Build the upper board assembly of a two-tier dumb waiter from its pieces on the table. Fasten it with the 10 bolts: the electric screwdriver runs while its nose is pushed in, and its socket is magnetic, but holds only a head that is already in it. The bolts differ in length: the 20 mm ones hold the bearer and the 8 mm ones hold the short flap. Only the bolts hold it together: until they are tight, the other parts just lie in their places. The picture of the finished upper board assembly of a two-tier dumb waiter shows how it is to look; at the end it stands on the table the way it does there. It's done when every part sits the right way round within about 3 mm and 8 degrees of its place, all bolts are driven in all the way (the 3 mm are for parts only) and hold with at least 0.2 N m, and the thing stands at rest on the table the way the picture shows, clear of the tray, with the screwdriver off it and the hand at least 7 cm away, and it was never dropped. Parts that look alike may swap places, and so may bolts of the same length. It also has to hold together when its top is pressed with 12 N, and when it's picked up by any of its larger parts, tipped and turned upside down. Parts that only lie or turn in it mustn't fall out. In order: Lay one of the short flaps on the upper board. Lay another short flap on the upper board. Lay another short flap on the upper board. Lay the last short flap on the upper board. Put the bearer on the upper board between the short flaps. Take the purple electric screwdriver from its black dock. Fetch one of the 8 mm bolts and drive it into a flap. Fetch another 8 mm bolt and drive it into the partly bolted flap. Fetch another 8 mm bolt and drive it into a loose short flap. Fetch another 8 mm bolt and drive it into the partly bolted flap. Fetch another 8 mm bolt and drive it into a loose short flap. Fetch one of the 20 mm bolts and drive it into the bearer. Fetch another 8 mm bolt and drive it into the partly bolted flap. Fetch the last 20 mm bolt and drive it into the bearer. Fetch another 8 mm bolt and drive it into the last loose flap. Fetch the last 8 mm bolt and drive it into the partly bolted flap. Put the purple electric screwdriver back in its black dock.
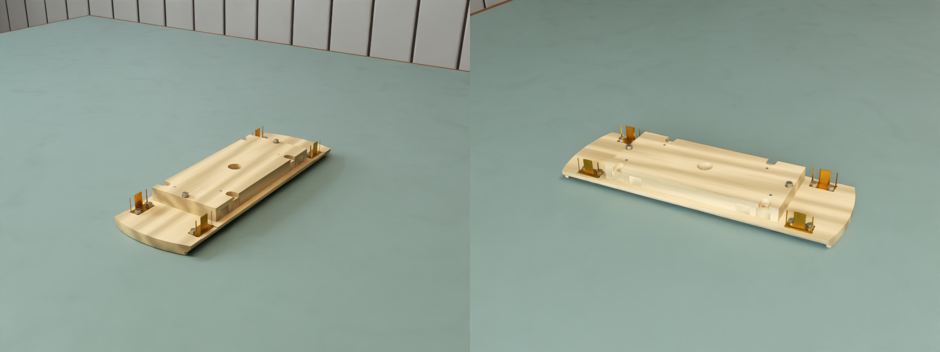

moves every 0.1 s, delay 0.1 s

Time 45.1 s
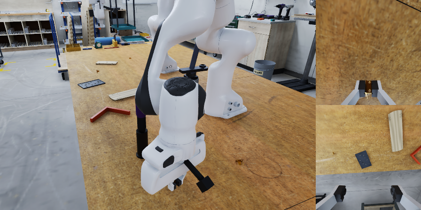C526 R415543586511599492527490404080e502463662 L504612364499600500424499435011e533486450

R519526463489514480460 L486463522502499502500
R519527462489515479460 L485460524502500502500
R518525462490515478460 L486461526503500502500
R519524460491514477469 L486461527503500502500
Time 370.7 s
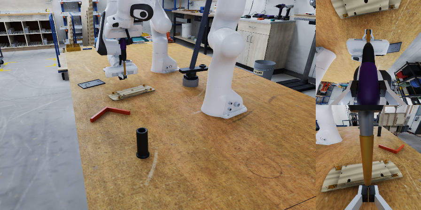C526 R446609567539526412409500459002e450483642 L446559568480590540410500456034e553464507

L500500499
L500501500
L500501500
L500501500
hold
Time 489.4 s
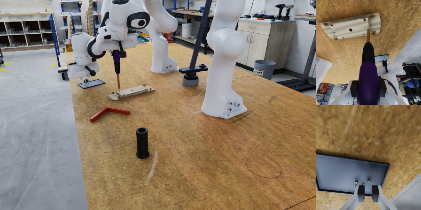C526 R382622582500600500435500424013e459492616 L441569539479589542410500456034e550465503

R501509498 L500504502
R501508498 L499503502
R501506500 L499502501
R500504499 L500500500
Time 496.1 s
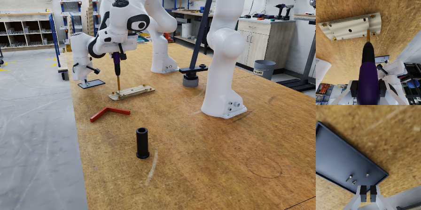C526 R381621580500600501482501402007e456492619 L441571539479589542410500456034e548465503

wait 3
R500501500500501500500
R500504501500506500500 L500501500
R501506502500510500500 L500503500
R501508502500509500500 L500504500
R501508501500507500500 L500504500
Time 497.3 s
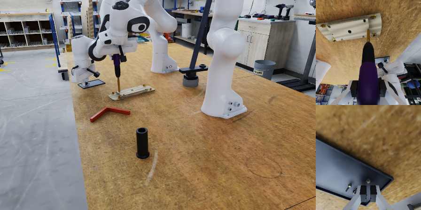C526 R382626580500600501468501405007e456494616 L441574539479589542410500456034e546465503

hold
R500502500 L501500499
R500501499 L501500500
L501500501
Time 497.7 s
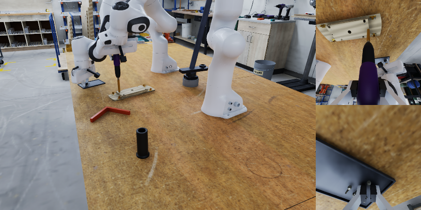C526 R381627581500600501468501405007e455495616 L441574539479588542410500456034e546465503

L500500502
hold
L498500500
R500501500500500500494 L498499499500500500500
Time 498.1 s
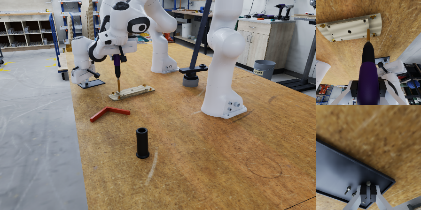C526 R381627581500600501468501405007e455495616 L441574540479589541410500455034e546465503

L499500498
L499500498
L500500498
L501501498
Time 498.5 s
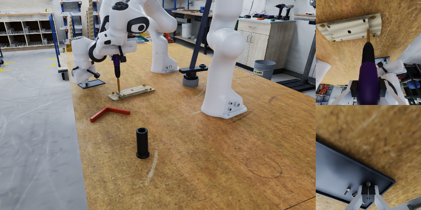C526 R381627581500600501468501405002e455495616 L440574539479588542410500456034e545466503

L502501499
L502500501
hold
L500500501
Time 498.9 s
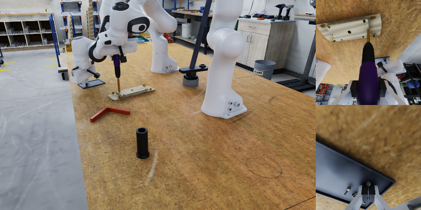C526 R381627581500600501468501405002e455495616 L441574539479588542410500455034e546465503

hold
hold
L500500500
hold
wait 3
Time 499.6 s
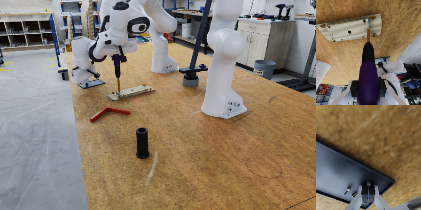C526 R381627581500600501468501405002e455495616 L441574539479589542410500455034e546465503

hold
hold
hold
hold
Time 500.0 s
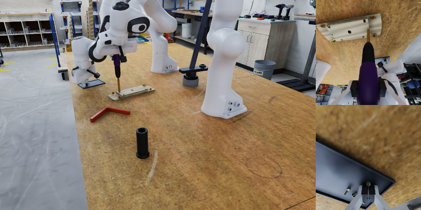C526 R381627581500600501468501405002e455495616 L441574539479588542410500455034e546465503

hold
hold
hold
R500500500
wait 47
R500499500
R500498501
R500494500 L500501500
R500491500 L500502500
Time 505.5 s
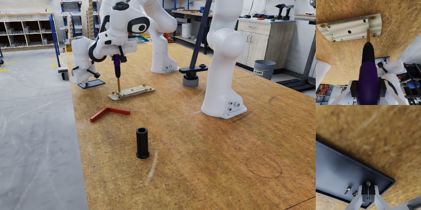C526 R381627581500600501468501405002e456494617 L441574539479588542410500455034e546465503

R502486499 L500503500
R504484499499501499500 L500504500
R511483495496503497500 L500504500
R521484491493506495500 L500504500
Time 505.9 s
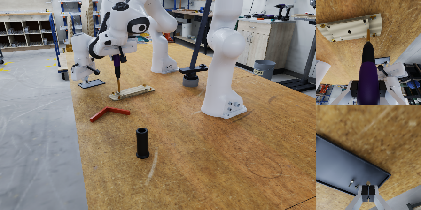C526 R383620580501600499467499406002e458489620 L441575539479588542410500455034e545466503

R532486485490509492500
R540488481487511489500 L500504500
R547490480486512486500
R551491480485513485500
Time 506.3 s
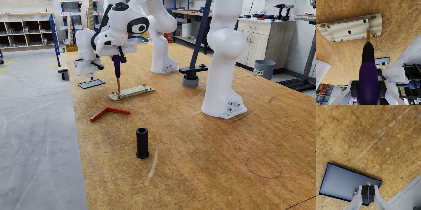C526 R400614572513597479451488414002e462482626 L440575539479589542410500455034e545466503

R552494480485513484500 L500504501
R550496480486512484500
R547499481487511483500 L500504500
R546501482488510483500e502499500
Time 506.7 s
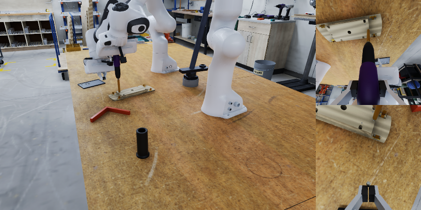C526 R419612564526587458434484426002e464479630 L440575539480589542410500455034e545466503

R548503482488510482500
R550503481488510482500 L501503500
R547506483489509482500
R542508483490507482500
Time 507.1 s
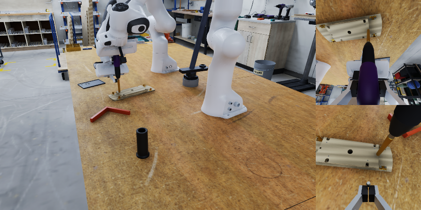C526 R440613556538570439421490440002e464480629 L441575539479588542411500455034e545466503

R532511486492505486500
R521511490494504490500 L500504500
R511510495
R504509499498501498500
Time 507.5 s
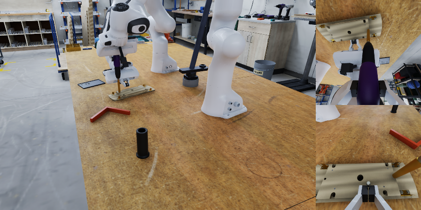C526 R452618551544556430415500447002e460484626 L440576539479589542411500455034e545466503

R500507500
R500505501 L500504500
R500502500
R500503501
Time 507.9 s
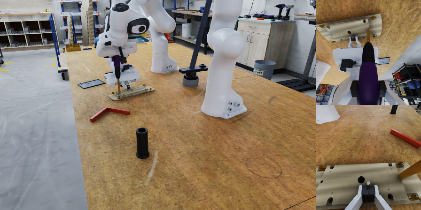C526 R452620551544554429415499447002e458485625 L440576539479589542411500455034e544466503

hold
R500503501501500500500 L500504500
hold
hold
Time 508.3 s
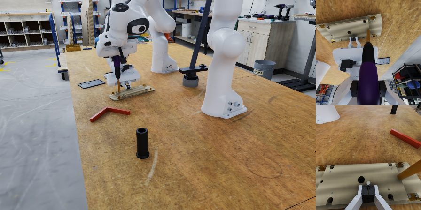C526 R452620551544554429415499447002e458485625 L440576539480589542411500455034e544466503

hold
hold
L501504500
hold
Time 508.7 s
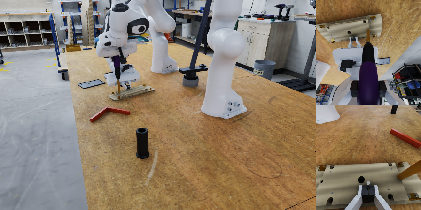C526 R452620551544554429415499447002e458485625 L440576539480589542411500455034e544466503

hold
L500504500
hold
hold
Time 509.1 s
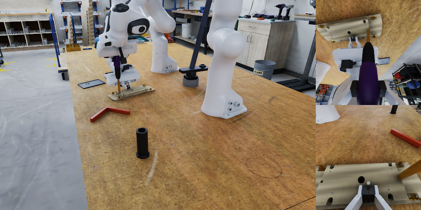C526 R452620551544554429415499447002e458485625 L440576539479588542411500455034e544466503

hold
hold
hold
hold
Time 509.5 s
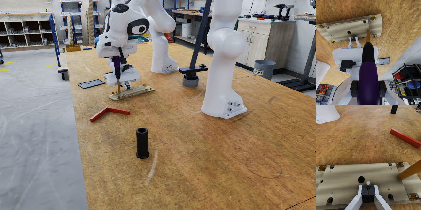C526 R452620551544554429415499447002e458485625 L440576539479588542411500455034e544466503

hold
hold
L500504500
hold
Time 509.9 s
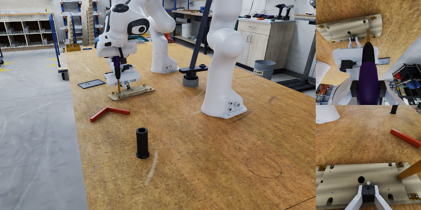C526 R452620551544554429415499447002e458485625 L440576539479588542411500455034e544466503

hold
hold
hold
hold
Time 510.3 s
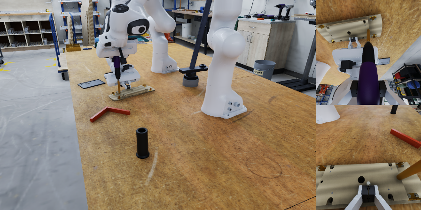C526 R452620551544554429415499447002e458485625 L440577539480588542411500455034e544466503

hold
hold
hold
L500503500
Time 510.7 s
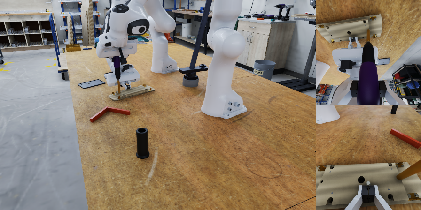C526 R452620551544554429415499447002e458485625 L440577539479588542411500455034e544466503

hold
hold
hold
hold
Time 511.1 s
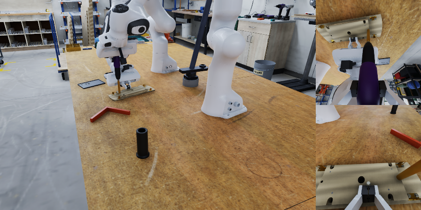C526 R452620551544554429415499447002e458485625 L440577539480588542411501455034e544466503

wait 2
L500502500
L500500500
L500499500
L500499500
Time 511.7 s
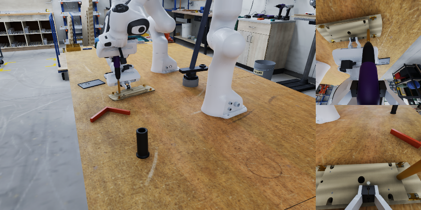C526 R452620551544554429415499447002e458485625 L440576539480589542411500455034e544466503

L500499500
hold
hold
hold
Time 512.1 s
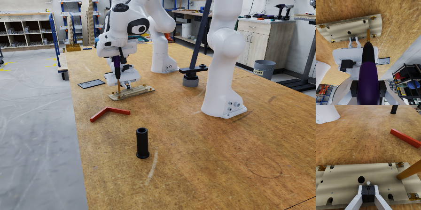C526 R452620551544554429415499447002e458485625 L440576539479589542410500455034e544466503

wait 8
L500499500499500501500
hold
hold
hold
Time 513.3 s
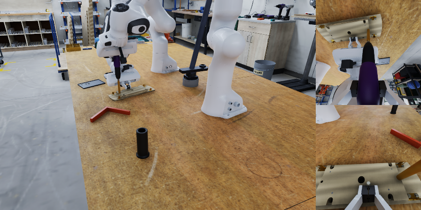C526 R452620551544554429415499447002e458485625 L441576539479589541410500455034e544466503

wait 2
L500498499
L500497499
L499495499
L499492499
R500502501 L500489499
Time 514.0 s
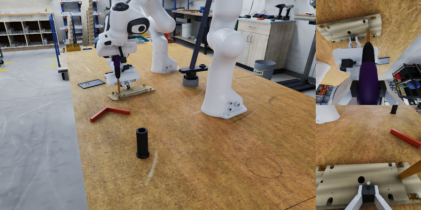C526 R452620551544554429415499447002e458485625 L440574539479589541411499455034e545465503

R500500501 L501486500
R500497501 L500485500
R500493501 L500487500
R499490504498501499500 L500492500
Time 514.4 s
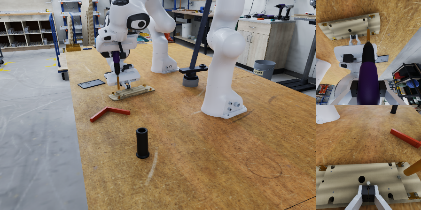C526 R452618551544555429415500447002e459484626 L440569539479589541410499455034e549465503

R497488508496502498500
R493487517492504495500
R489486525488506493500 L500499501
R488488529486507492500 L500498504
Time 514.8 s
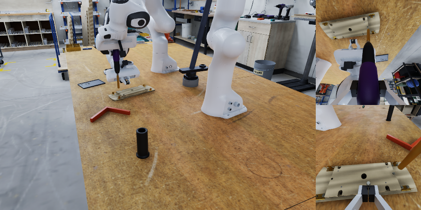C526 R450613558542544421412499453002e458481632 L440568539479589541411499455034e550464503

R488488528486506492500 L501496508
R491491521490504494500 L503492514
R495495513494502496500 L505488522501500500500
R499498506497501498500 L505483531
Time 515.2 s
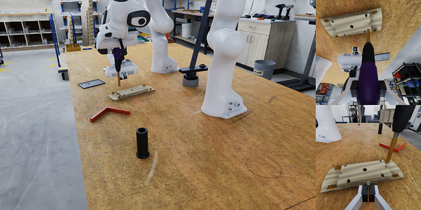C526 R447609567540528413409500459002e454481638 L442565545479589541411499455034e552464504

L505479538
R499500500 L505479539
L505482538
L504487531
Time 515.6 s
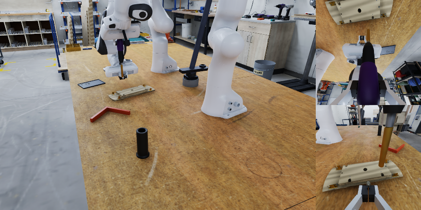C526 R446609568539527412409500459002e454482638 L444557562479589541411500455034e554464506

L505493523
L504499513
L502503507
L500505502
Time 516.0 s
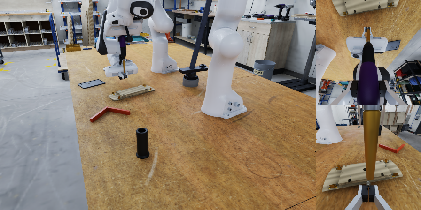C526 R446609568539527412409500459002e454482638 L446556569479588542411500455034e554464507

L500504500
hold
hold
hold
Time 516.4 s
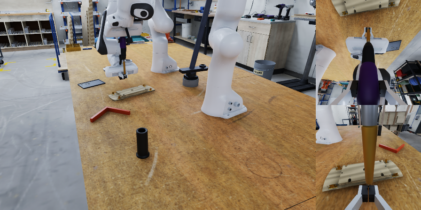C526 R446609568539527412409500459002e454482638 L446558569479588542411500455034e553464507

hold
hold
hold
hold
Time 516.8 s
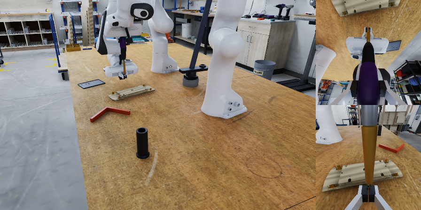C526 R446609568539527412409500459002e454482638 L446558569479588542411500455034e553464507

hold
hold
hold
hold
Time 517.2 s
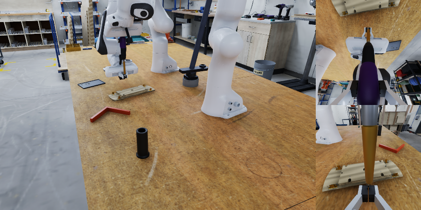C526 R446609568539527412409500459002e454482638 L446558569479588542411500455034e553464507

hold
hold
hold
hold
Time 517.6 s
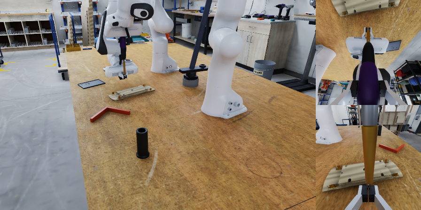C526 R446609568539527412409500459002e454482638 L446558569479588542411500455034e553464507

hold
L500500500
L500501500
L501502500
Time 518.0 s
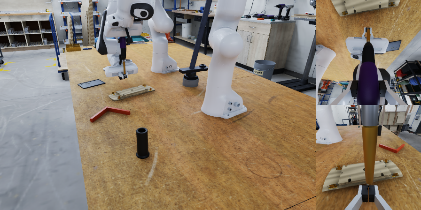C526 R446609568539527412409500459002e454482638 L446558569479588542411500455034e553464507

L501502500
L501502500
L500502500
L500501501
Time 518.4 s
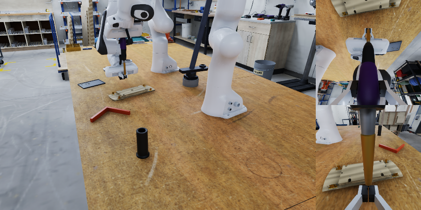C526 R446609568539527412409500459002e454482638 L446559569479588542411500455034e553464507

L500501501
hold
hold
L500500500
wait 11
L500501500
L499503500
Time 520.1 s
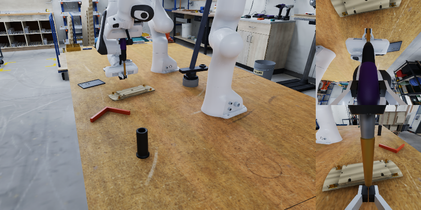C526 R446609568539528412409500459002e454482638 L446560569479589541411500455034e552464507

L499505501
L500506501
L500506501
hold
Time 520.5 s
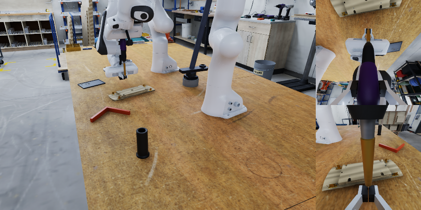C526 R446609568539528412409500459002e454482638 L446561569479589541411500455034e551465507

L500504501
hold
L500503501
L500502501
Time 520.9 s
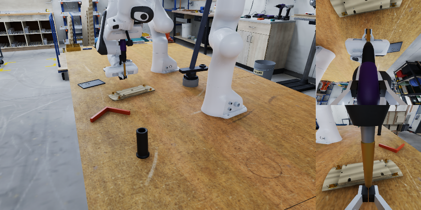C526 R446609568539528412409500459002e453482638 L446561569479589541411500455034e551465507

L500501500
L500500500
L501499499
L501498499
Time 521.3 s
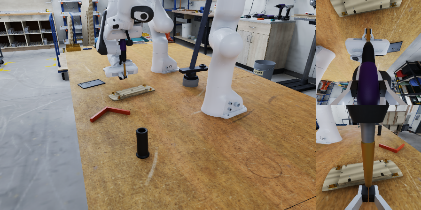C526 R446609568539527412409500459002e454482638 L446560569479588542411500455034e552465507

hold
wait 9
R500500500499500500514
R500500500499500500512
hold
